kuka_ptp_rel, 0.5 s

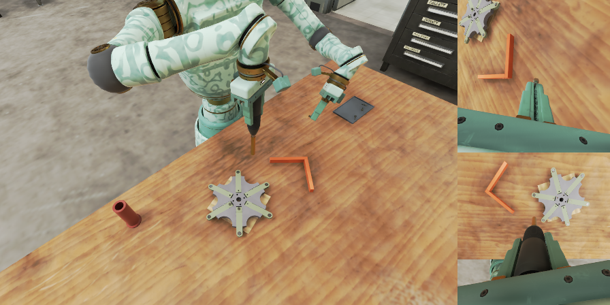R joints 108 46 -87 107 138 -119 89, 480 -211 289, 4 0 -100, 22 -98 1, 35. L joints 45 28 -39 97 104 -99 103, 489 79 99, -1 -62 -79, -51 68 -52, 3. Torso joints 294. Base. Camera 806 -522 712, -51 34 -79, 63 77 -7

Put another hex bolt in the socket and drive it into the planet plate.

R: PTP_REL {A1 2.73, A2 -2.40, A3 -2.14, A4 2.58, A5 1.12, A6 2.08, A7 9.66}
R: GRIP(25.2)
L: PTP_REL {A1 -6.51, A2 -12.01, A3 1.96, A4 -4.22, A5 -2.51, A6 16.13, A7 16.57}
L: GRIP(0.0)
